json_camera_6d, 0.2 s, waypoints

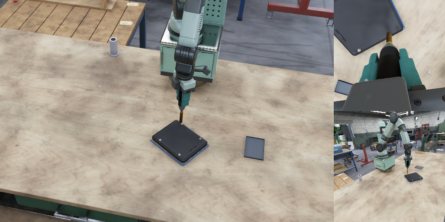R 62 -44 1603, -3 72 69, -43 -63 64, 33. Camera 1249, 3 -72 -69
{"arm": {"position": [0.062, -0.044, 1.603], "rotation": [-0.901, 0.281, -0.332, -0.434, -0.634, 0.640], "gripper": 0.033}}

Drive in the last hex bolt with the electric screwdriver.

{"arm": {"position": [0.066, -0.043, 1.606], "rotation": [-0.900, 0.279, -0.334, -0.434, -0.639, 0.635], "gripper": 0.000}}
